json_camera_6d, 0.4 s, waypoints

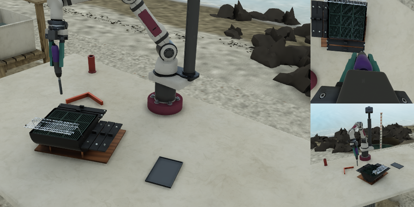R -401 -162 1423, -7 97 25, -97 -12 21, 29. Camera 839, 1 -87 -49
{"arm": {"position": [-0.401, -0.162, 1.423], "rotation": [-0.237, 0.228, -0.944, -0.969, -0.123, 0.213], "gripper": 0.029}}

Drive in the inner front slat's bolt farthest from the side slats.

{"arm": {"position": [-0.411, -0.163, 1.427], "rotation": [-0.236, 0.225, -0.945, -0.969, -0.132, 0.211], "gripper": 0.000}}
